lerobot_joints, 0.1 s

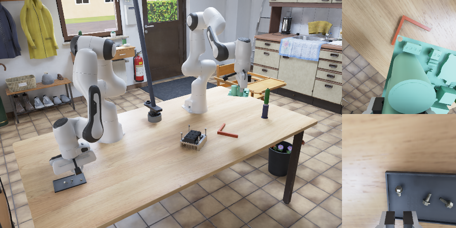R joints -16 20 -24 145 35 24 115, 369 -657 50, 2 11 -99, -11 -99 -11, 10. L joints 22 -13 -13 136 -4 57 -117, 520 296 314, 0 0 -100, -79 62 0, 34. Camera 1548 -870 845, -76 50 -41, 56 83 -3
{"right_j1.pos": -16.2, "right_j2.pos": 19.6, "right_j3.pos": -23.8, "right_j4.pos": 145.3, "right_j5.pos": 34.6, "right_j6.pos": 24.1, "right_j7.pos": 115.0, "right_grip.pos": 12, "left_j1.pos": 22.1, "left_j2.pos": -13.3, "left_j3.pos": -13.5, "left_j4.pos": 135.8, "left_j5.pos": -4.2, "left_j6.pos": 57.2, "left_j7.pos": -116.9, "left_grip.pos": 43}

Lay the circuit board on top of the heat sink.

{"right_j1.pos": -16.3, "right_j2.pos": 19.6, "right_j3.pos": -23.7, "right_j4.pos": 145.2, "right_j5.pos": 34.7, "right_j6.pos": 24.2, "right_j7.pos": 114.9, "right_grip.pos": 12, "left_j1.pos": 26.0, "left_j2.pos": -11.4, "left_j3.pos": -11.2, "left_j4.pos": 135.6, "left_j5.pos": -3.3, "left_j6.pos": 55.6, "left_j7.pos": -124.3, "left_grip.pos": 0}
